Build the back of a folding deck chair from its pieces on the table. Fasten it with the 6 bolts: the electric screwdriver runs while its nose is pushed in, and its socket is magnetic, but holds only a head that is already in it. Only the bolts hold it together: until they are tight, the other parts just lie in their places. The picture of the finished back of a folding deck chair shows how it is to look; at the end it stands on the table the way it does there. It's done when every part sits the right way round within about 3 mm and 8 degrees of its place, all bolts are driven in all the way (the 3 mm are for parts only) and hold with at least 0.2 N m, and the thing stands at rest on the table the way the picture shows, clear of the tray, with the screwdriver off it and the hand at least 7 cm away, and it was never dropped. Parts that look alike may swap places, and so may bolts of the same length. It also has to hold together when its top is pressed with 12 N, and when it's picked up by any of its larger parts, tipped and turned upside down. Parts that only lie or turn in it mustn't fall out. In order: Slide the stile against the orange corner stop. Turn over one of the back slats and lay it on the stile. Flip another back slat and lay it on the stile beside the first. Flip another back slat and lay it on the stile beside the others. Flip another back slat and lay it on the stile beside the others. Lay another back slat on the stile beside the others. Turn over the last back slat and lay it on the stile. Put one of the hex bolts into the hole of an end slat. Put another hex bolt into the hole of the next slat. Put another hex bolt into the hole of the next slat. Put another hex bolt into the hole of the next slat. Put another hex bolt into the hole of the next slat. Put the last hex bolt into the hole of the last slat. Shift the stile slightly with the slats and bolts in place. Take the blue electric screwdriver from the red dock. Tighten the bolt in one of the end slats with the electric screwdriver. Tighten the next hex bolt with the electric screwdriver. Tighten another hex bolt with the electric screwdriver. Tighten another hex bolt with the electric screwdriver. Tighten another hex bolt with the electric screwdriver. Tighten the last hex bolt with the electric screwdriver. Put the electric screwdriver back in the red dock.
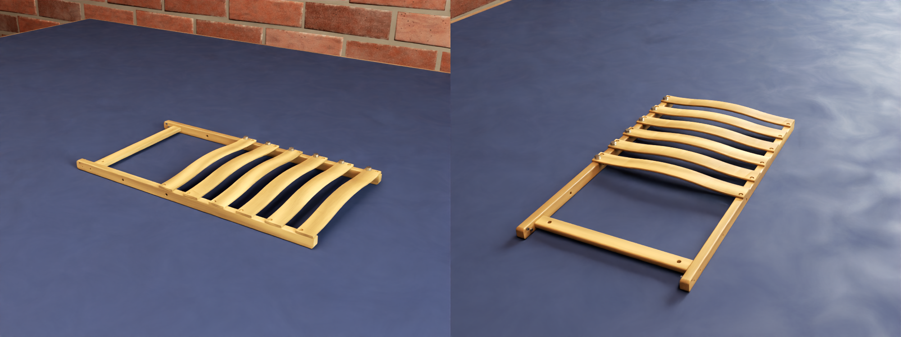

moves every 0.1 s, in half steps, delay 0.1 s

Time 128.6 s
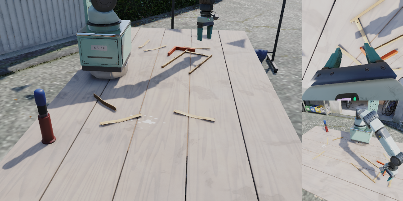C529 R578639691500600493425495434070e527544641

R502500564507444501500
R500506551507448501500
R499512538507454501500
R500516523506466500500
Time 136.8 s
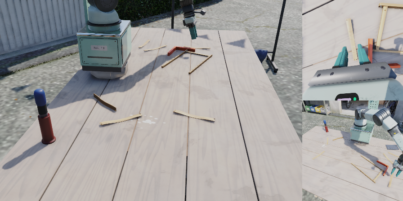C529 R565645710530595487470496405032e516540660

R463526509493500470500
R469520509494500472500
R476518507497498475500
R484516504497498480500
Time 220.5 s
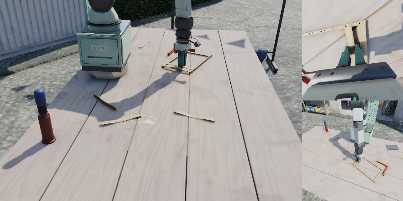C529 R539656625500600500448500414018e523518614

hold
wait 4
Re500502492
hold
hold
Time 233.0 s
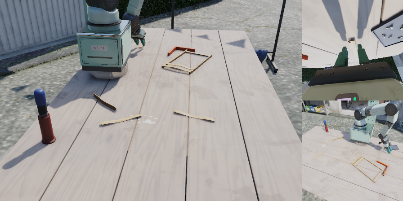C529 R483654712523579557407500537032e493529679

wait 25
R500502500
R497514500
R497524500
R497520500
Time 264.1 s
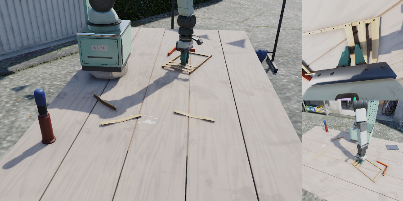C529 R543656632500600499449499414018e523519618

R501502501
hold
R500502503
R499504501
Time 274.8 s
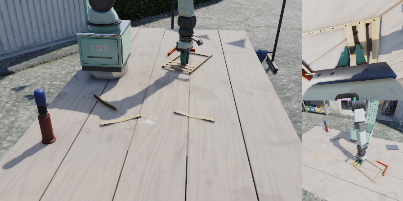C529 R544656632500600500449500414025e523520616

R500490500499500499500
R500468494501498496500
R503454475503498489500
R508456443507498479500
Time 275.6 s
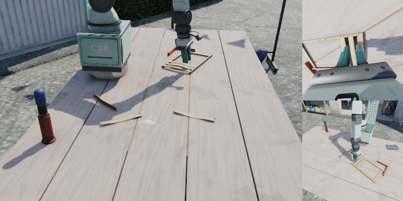C529 R545646616519598507452515414025e516509613

R507488397506498477531
R505492398506498480500
R505494395504498484500
R508494390504498487500
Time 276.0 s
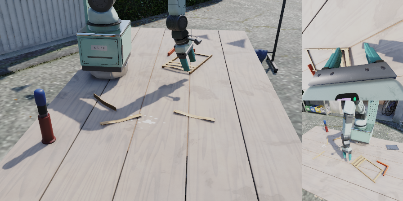C529 R547644594534593512457527414070e516509602

R507494388503498489500
R505494392501498493500
R505494390500498494500
R508494392499498499500
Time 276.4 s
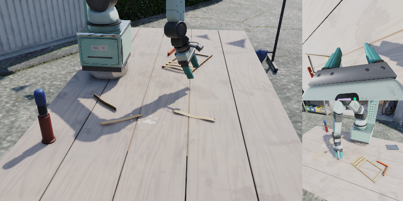C529 R548642571541590515460532414070e514512584

R507496391
R504496391497500506500
R500494390496498510500
R498492388493498513500e511530483
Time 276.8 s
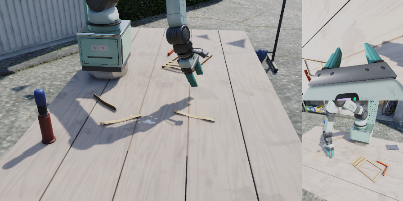C529 R550641548540590515461531413070e511515572

R498494391493498516500
R502496390492498520500
R502498390490498524500
R500500393489496528500
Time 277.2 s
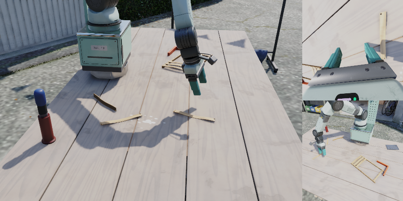C529 R549640525529595511460523411070e514523569

R497504404487496530500
R495510425489498528500
R497516449490498524500
R498520473492498517500
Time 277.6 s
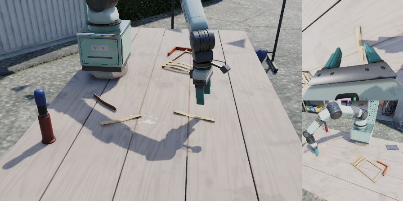C529 R549641505509600504459507409070e520538567

R500516489494500509500
R500508497497500503500
R501502499499500501500
R500500500
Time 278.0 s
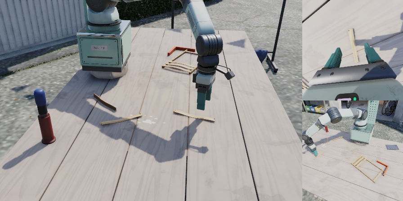C529 R549644501500600500459500409070e522544567

hold
hold
hold
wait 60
R500500500501500499462
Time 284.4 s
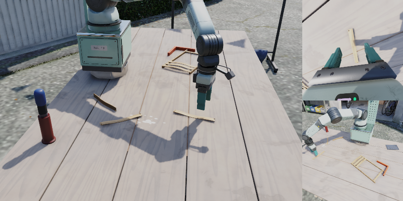C529 R549644501500600500459500409070e522544567

R499496501500500492500
R494492503500500483500
R487490510501500473500
R479494513500500469500
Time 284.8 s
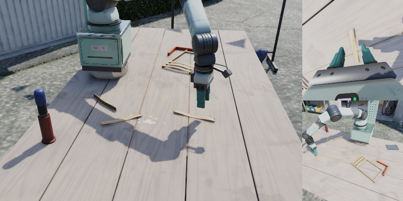C529 R548643502508600500459503409044e521541566

R472500517497500469500
R470504521497500472500
R472506520496500476500
R473508516494500480500
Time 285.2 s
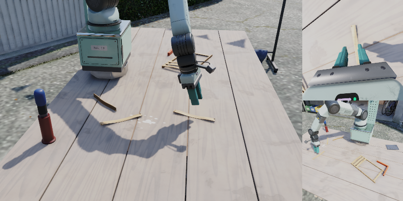C529 R542643505530595499460511409032e512528561

R476510516493500484500
R477510511493502484500
R479508510494502486500
R477508509493500487500
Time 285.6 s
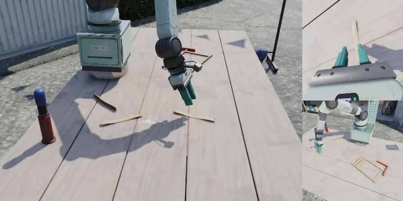C529 R537645508541591493461511409032e503522554

R477510509491500489500
R475512509491502489500
R476514510489502489500
R475518509486502489500
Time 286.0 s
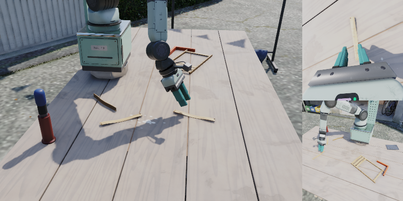C529 R532647510548587488461509409032e498521550

R475522509486502489500
R476522504486502489500
R484522501486502492500
R490520501489502494500
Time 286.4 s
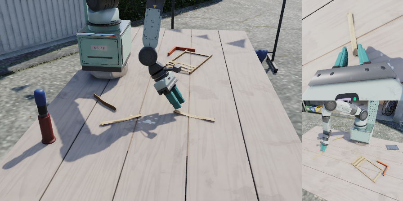C529 R527651511555581478460503408032e501526550

R496512501494502497500
hold
hold
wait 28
R500506500
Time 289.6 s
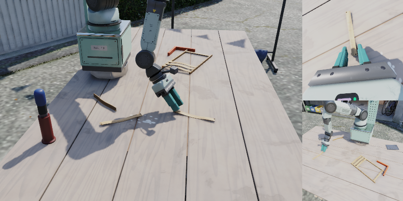C529 R526653512556579475459500409032e504530550

R500512500e511514503
R500516500
R500516500e518522507
R499514499
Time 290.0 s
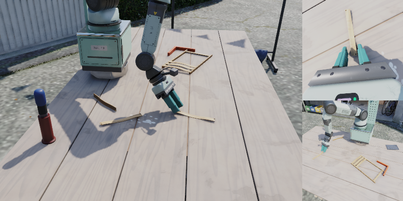C529 R526656512556579475459500409032e505532551

hold
hold
R501500501500500500495
hold
hold
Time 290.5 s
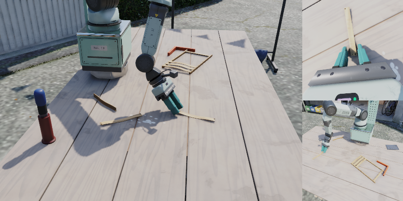C529 R526657512556579475459500409032e507534551

hold
R500500500500500500495
hold
R500500500500500500495
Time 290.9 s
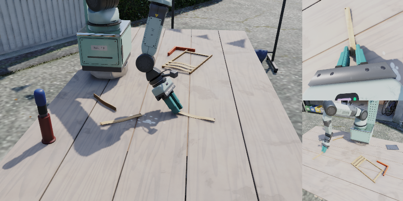C529 R526657512556579475459500409022e507534551

hold
R500500500500500500495
hold
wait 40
R499490501503498500500
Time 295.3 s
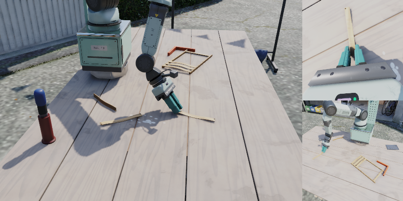C529 R526657512556579475459500409018e507534551

R499472504510498499500
R497458517520500500500
R494452534530500501500
R492450551537500503500
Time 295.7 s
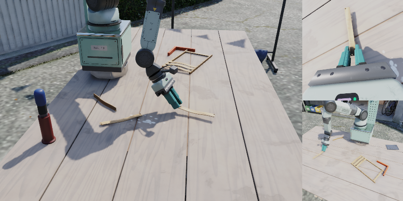C529 R526651514556581483459509409018e504529551

R488452561541502504500
R486454565540502508500
R488458567535502510500
R492460568534502511500
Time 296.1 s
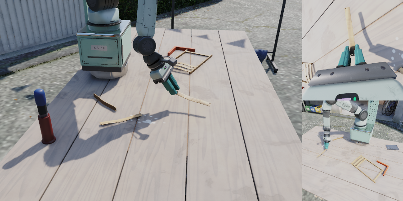C529 R524641526553585504457531415018e494516551

R493460569535502513500
R493462569537502517500
R495462568535502518500
R497460571533502521500
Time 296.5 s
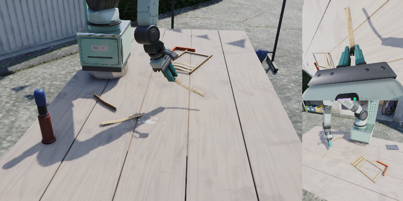C529 R522633540545586524452546426018e493508557

R496458575534502522500
R495458574533502524500
R495460571533502527500
R496464569531500528500
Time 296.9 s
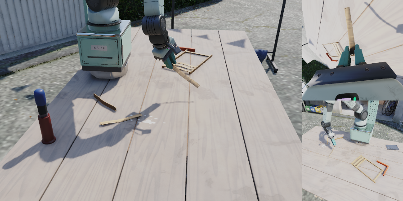C529 R521624556531584544442553438018e495503566

R496468566530500530500
R496472564527500530500
R497476562526500531500
R500478562526500531500
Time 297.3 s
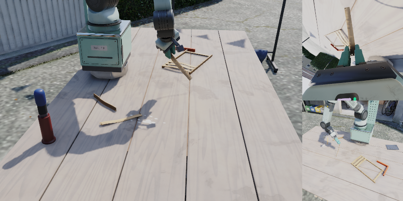C529 R520618569514579560431551449018e499501573

R502480561524500532500
R502484558524498532500
R503490554523498534500
R504496552523498534500
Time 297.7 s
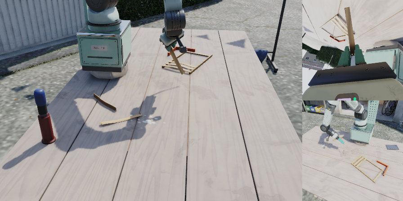C529 R520614581496568573420541457018e505504578

R506502551521496535500
R507506547520496534500
R509506542519496535500e544552515
R507510535519496535500
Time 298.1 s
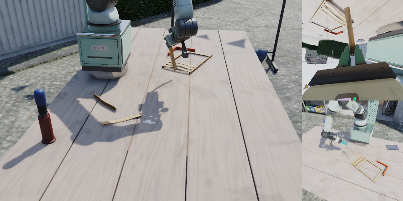C529 R521614592478554581412526460018e513512581

R507516530519494535500
R507524518517494534500
R511532506516494535500
R523538477511496528500
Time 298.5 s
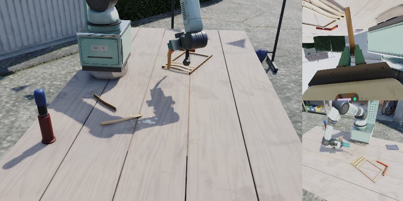C529 R523618597463536586410508458018e521525582

R532544445506498514500
R536540426492500500500
R535532425476500490500
R535526428465500482500
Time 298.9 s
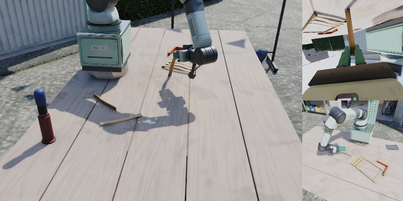C529 R530627586459533585410499456018e526542576

R534524432463500480500
R534526435462500482500
R531528438462500482500
R529530439462500482500
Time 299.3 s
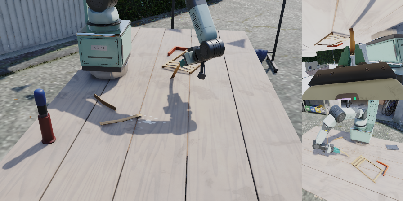C529 R537632572464559573410500456018e525540575

R528530440463500480500
R527534445463500480500
R524536450463500483500
R522538455463500483500
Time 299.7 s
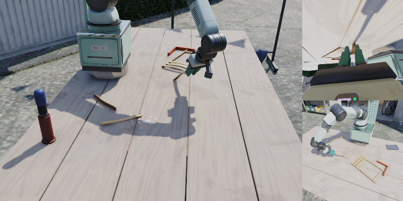C529 R542639559474580555410501456018e525537577

R521538453463500483500
R520538455463500483500
R520540460462500482500
R518542465462500482500
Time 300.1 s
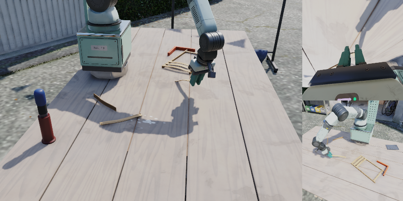C529 R547647550484593532410500456018e526536582

R515546470465500482500
R510544476467500485500
R507536484473500487500
R504530490480500492500
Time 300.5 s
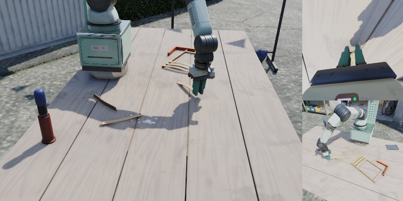C529 R550656544496600508410500456018e527536587

R501522496489500494500
R500512500493500496500
hold
hold
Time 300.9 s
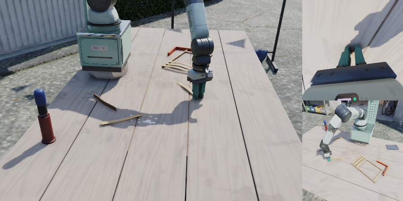C529 R550660543500600500410500456018e528537588

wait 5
R501500499500500500516
hold
R500500503
R493496518
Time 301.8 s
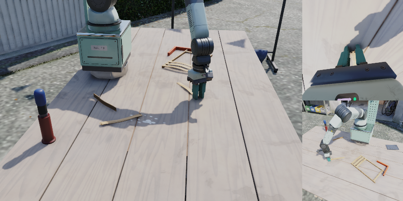C529 R550660543500600500410500456029e528537589

R483492537
R472494554
R468500561
R475504554
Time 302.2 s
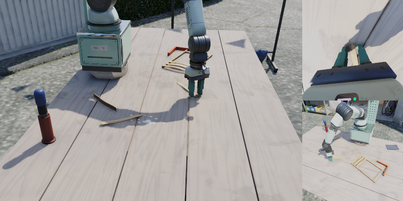C529 R547659550500600500410500456034e527532592

R482504538
R490504518
hold
hold
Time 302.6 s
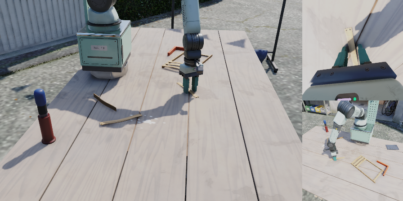C529 R543659558500600500410500456034e527529594

R500500500501500501496
hold
hold
R500500500500500500496
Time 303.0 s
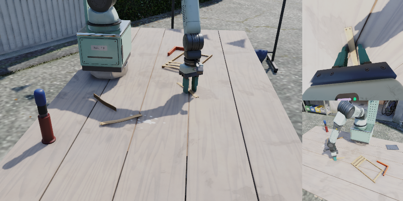C529 R543659558500600500410500456031e527529594

hold
R500500500499500499496
hold
R500500500500500500496
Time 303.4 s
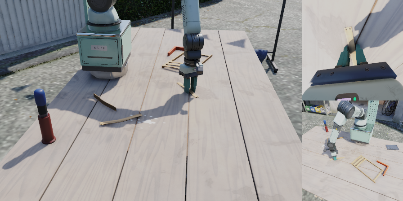C529 R543659558500600500410500456023e527529594

hold
R500500500500500500496
hold
R500500500500500500496
